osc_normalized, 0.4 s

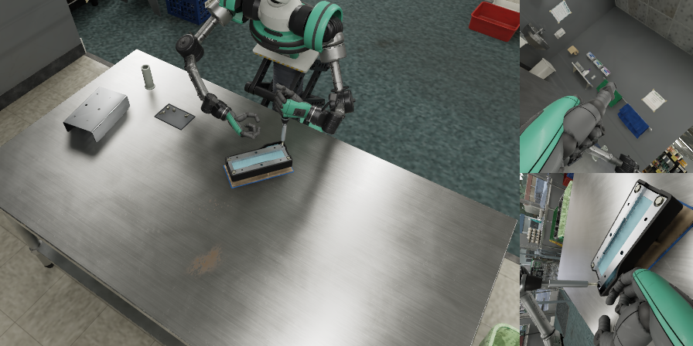R 487 174 113, -60 80 5, 64 52 -56, 7, tips 17 31 106, 18 63 108, 6 43 74, -10 40 66, -22 40 59. L 467 236 309, -46 -88 12, -88 44 -21, 0, tips 67 -95 79, 22 -40 72, 5 -39 71, -11 -36 70, -28 -42 72. Base. Camera 1542 853 1349, -53 -35 -77, -54 84 -1

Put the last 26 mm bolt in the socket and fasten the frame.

[0.000, 0.000, 0.000, 0.000, 0.000, 0.000, 0.85, 0.000, 0.000, 0.000, 0.000, 0.000, 0.000, 0.000, 0.000, 0.000, 0.000, 0.000, 0.000, 0.000, 0.000, 0.000, -0.029, 0.079, -0.044, -0.096, -0.030, 0.004, 1.00, 0.000, 0.000, 0.000, 0.000, 0.000, 0.000, 0.000, 0.000, 0.000, 0.000, 0.000, 0.000, 0.000, 0.000, 0.000, 0.000, 0.000, 0.000]
